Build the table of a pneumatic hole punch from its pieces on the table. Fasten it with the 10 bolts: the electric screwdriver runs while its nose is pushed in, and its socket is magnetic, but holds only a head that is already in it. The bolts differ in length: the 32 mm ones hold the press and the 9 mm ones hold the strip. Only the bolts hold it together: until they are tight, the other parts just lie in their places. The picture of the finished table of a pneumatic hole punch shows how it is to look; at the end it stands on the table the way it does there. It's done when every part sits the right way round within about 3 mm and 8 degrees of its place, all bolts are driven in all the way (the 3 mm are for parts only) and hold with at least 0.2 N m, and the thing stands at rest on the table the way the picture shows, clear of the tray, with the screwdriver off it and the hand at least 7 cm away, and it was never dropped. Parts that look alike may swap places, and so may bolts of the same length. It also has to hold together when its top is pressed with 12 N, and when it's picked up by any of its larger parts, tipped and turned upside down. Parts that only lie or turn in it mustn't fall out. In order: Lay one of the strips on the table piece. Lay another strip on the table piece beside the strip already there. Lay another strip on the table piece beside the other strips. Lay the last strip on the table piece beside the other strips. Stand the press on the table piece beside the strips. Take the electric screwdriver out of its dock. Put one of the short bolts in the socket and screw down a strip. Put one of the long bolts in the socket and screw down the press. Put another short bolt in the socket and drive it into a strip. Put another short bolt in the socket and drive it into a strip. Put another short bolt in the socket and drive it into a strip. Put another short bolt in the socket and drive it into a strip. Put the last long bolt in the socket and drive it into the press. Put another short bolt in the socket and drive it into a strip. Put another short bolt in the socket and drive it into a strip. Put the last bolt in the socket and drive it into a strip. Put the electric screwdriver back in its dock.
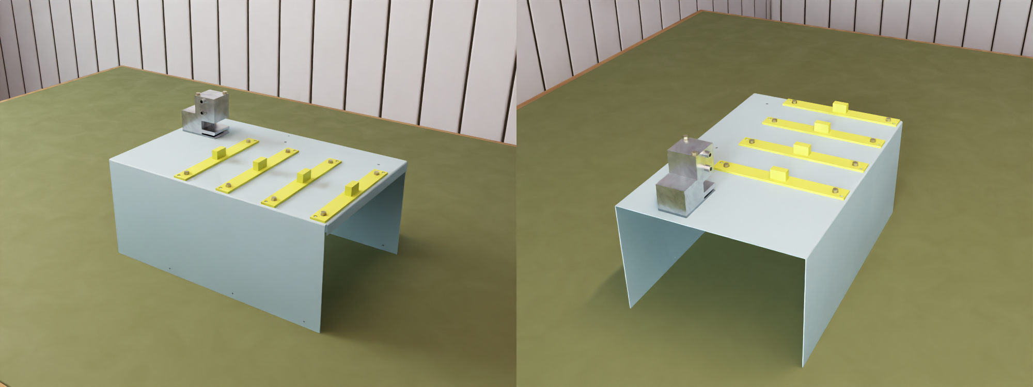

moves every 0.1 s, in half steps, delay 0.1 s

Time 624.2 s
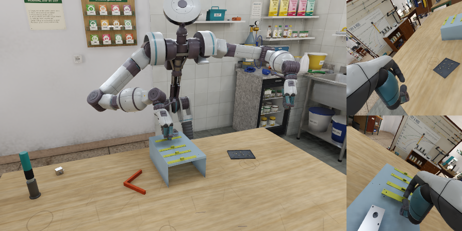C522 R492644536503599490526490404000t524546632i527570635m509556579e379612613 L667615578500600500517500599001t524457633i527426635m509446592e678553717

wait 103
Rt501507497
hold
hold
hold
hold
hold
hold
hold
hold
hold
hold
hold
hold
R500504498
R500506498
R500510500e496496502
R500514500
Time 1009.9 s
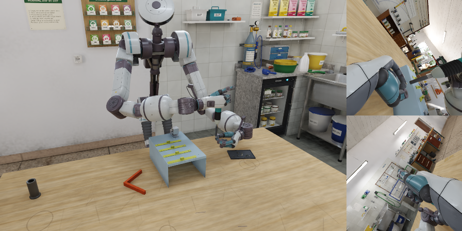C522 R574590562561499579579500439000t586616598i532553587m507552587e418613583 L559650546400495493494481598000t524450633i528435635m509445581e560645676

hold
hold
hold
hold
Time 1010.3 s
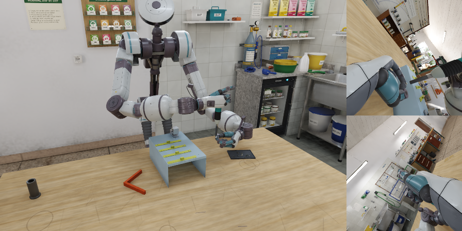C522 R574590562561499579579500439000t586616598i532553587m507552587e418613582 L559650545400495493494482598000t524450633i528435635m509445581e560645676

R500500500
R500506500
R500512500e502502500
R500514500498498502500
R502514500
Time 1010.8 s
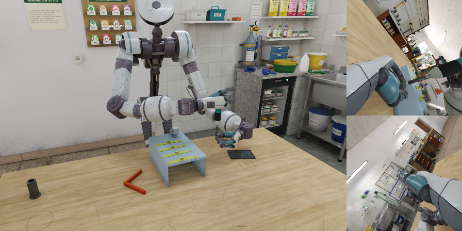C522 R574592562561499579579500439000t586616598i532553587m507552587e418614583 L559650546400495493494482598000t524450633i528435635m509445581e560645676

R504512500e504502502
R506512502e504502502
R506514504e504504502
R506514504e504504504 Lt502498499
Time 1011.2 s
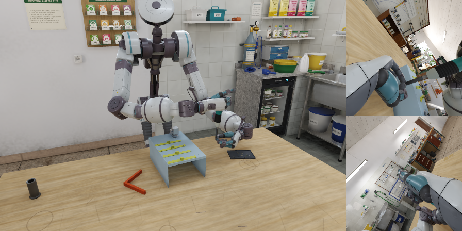C522 R575594562560500580580501440000t586616598i532553587m507552587e419615584 L559650546400495493494481598000t522450633i528435635m509445581e560645676

R506512502e506506504
R506510502e506506506
Re504508508
R502508502e504510508
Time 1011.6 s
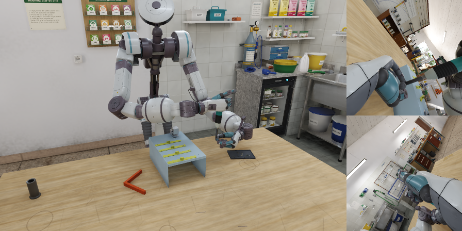C522 R576596563560502580580501440000t586616598i532553587m507552587e420614583 L559650546400495493494481598000t524450633i528434636m509445581e560645676

Re502510508
R498506502 Lt500498499
R496502500e500508508
R494498500
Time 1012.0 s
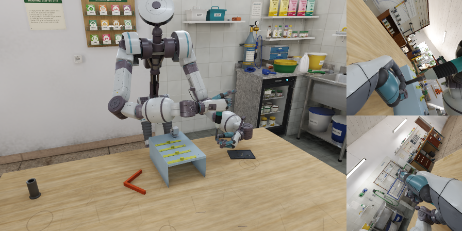C522 R576596563560502580580501440000t586616598i532553587m507552587e420614583 L559650545400495493494481598000t523450633i528434636m509445581e560645676

R492496498
R492492498
R492492498 Lt501497499
R492492498e496504504
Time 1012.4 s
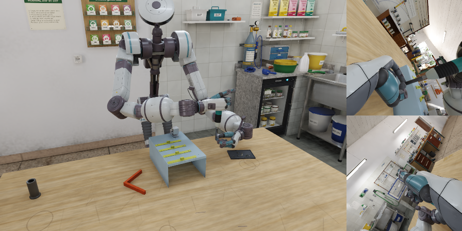C522 R575594562560501580580501440000t586616598i532553587m507552587e419614583 L559650545400495493494482598000t523450633i528434635m509445581e560645676

Re496502502
R498496500
hold
hold
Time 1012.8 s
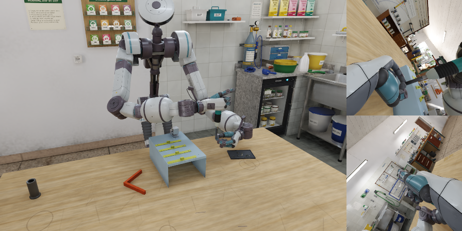C522 R574593562560500580580500440000t586616598i532553587m507552587e419614584 L559649545400495493494482598000t523449633i528434635m509445581e560645676

hold
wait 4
Lt501498499i500503499
Lm500500501
L500502502t501499499i500502499
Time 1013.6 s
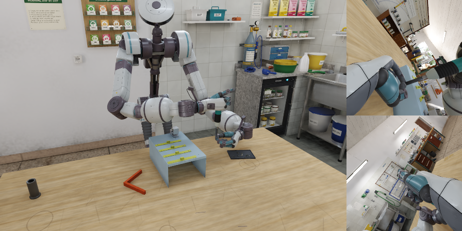C522 R574593562560499580580500440000t586616598i532553587m507552587e419615584 L559650545400495493494482598000t524450633i528434636m509445581e560645676

L500508502m500501502
L500512500m500501503
L500514500
L500512500m500500502
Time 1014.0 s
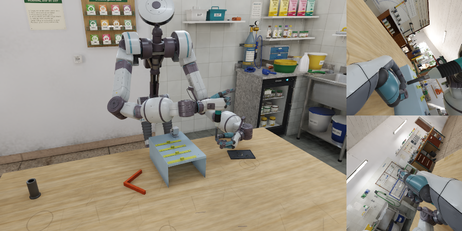C522 R574593562560499580580500440000t586616598i532553587m507552587e419615584 L559651546400495493494481598000t524450633i528435635m509446584e560645676

L500510500m500500502
Lm500500502
hold
Lm500500501
hold
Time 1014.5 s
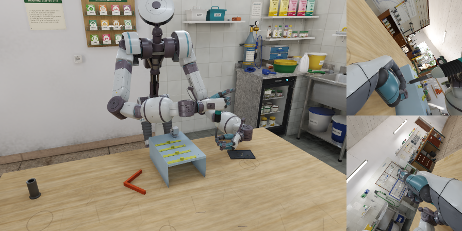C522 R574593562560500580580500440000t586616598i532553587m507552587e419615584 L559653546400495493494482598000t524450633i528435635m509446587e559645676

hold
hold
hold
Lm500500501
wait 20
Lt500500499
R498496500 Lt500502500i500497500m500500502
Lt500504500i499494500m500500503
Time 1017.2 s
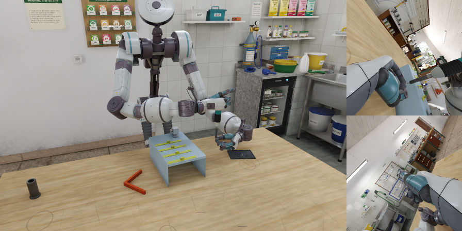C522 R574593562560500580580500440000t586616598i532553587m507552587e419615584 L559653546400495493494482598000t524450633i528435635m509446588e560645676

Lt500505501i499493501
Lt500504500m500500503
hold
R500496502 Li500499500
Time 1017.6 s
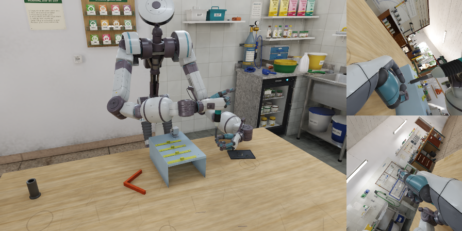C522 R574593562560500580580500440000t586616598i532553587m507552587e419614583 L559653546400495493494482598000t524455633i527429635m509446591e560645676

R500490502 L500500502
R498484500e494490492 L502500502498502498500
R490476495e489486489 L504500502498502496500
R479472491e479482487 L510502503497502490500t500499500i500501500
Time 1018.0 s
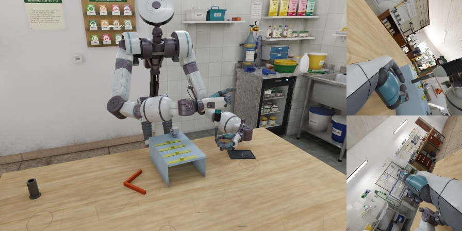C522 R574592562560500580580500440000t586616598i532553587m507552587e418614583 L559653546400495493494482598000t524456633i527428635m509446592e560645676

R465468486e469482488 L516504505495504484500
R453472483498500500500e461484490 L526504506493508478500
R443476479 L534508508492510471500
R435480474e448488497 L541510510488512465500
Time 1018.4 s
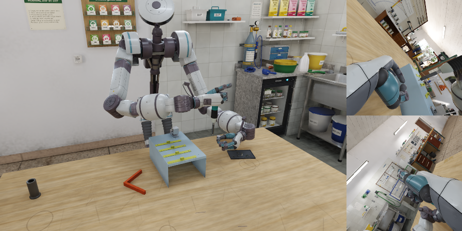C522 R567586560561500580580500439000t586616598i532553587m507552587e413611581 L562654547400505496496486599000t524455633i527429635m509446592e564643675

R430480472e444488499 L541512512486514461500
R428480472e444488499 L543510515488514459500
R427482474e446488501 L543512515488514459500
R427482474e448488503 L543510515488514459500
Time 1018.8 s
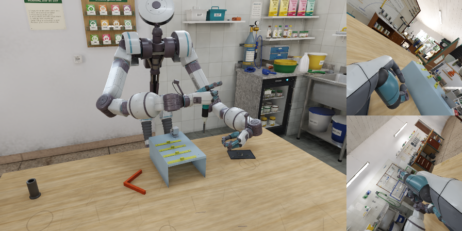C522 R554582554561499579579500439000t586616598i532553587m507552587e402610581 L571658549405530504502494600000t524455633i527429635m509446592e573638674

R428482472e450488505 L543510515486514459500
R428488470500498500500e452490505 L541512516486512459500
R428488470 L539512514486512459500
R426486470e454486505 L539510514488514459500
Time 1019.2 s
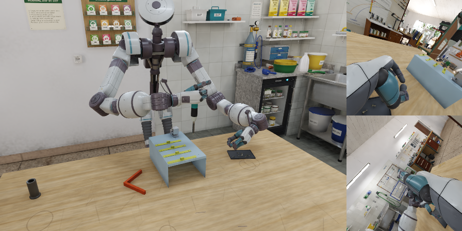C522 R539580548561499579579500439000t586616598i532553587m507552587e392608582 L580662552418556508510501599000t524455633i527429635m509446592e581634675

R426488472498500500500e453486507 L537510516488514461500
R426492470 L537512516488514461500
R426496472e457490510 L535516518488514459500
R426494472e459488508 L537512516486514459500
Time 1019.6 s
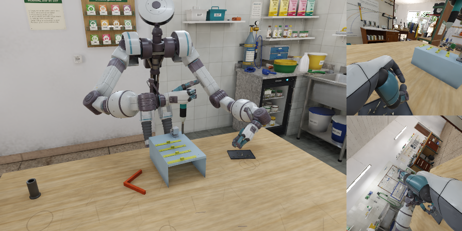C522 R522578541561498579579500439000t586616598i532553587m507552587e380606585 L590666556440579509522506597000t524455633i527429635m509446592e588630679

R428496472e461488508 L539512518486512461500
R432502472500498500500e465490508 L539516516486512461500
R433512474 L535520516488512461500
R439520478 L531526514488512463500
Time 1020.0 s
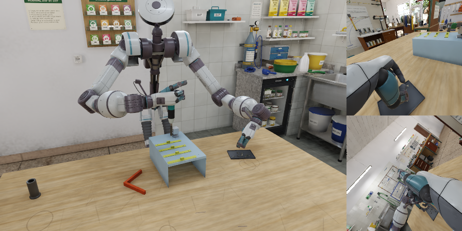C522 R509577536561498579579499439000t586616598i532553587m507552587e375604586 L598669559462592506531507595000t524455633i527429635m509446592e591630684

R449534483e479502515 L523532511490512467500
R463542486 L517534509492510473500
R477544491 L510534507495506482500
R484540495 L504532504497504490500
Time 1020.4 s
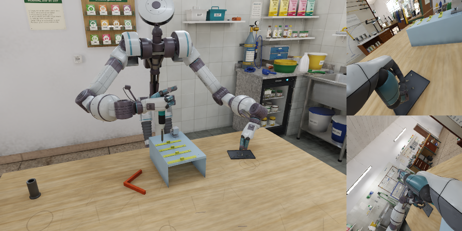C522 R499583533561497579579499439000t586616598i532553587m507552587e370605590 L604674561484599501540506591000t524455633i527429635m509446592e593629689

R492528500 L502520502498502494500
R496516500e498502502 L502512502
R500506500
R500502500 L500504500
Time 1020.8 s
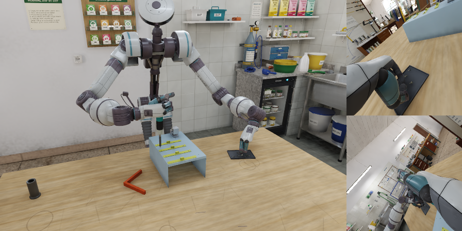C522 R496590532561497579579499439000t586616598i532553587m507552587e370608591 L605679561489599500542505591000t524455633i527429635m509446592e593630691

hold
hold
hold
hold
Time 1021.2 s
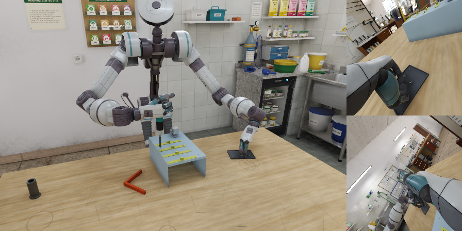C522 R496590532561497579579499439000t586616598i532553587m507552587e370608591 L605680561489599500542505591000t524455633i527429635m509446592e593630690

hold
hold
hold
R500498500498500500500
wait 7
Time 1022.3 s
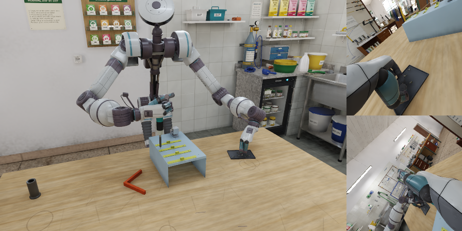C522 R496590532561497579579499439000t586616598i532553587m507552587e371608591 L605680561489599500542505591000t524455633i527429635m509446592e593630690

hold
hold
hold
hold
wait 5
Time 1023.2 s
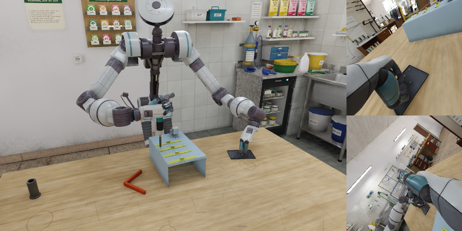C522 R496590532561497579579499439000t586616598i532553587m507552587e371608591 L605680561489599500542505591000t524455633i527429635m509446592e593630690

hold
hold
hold
hold
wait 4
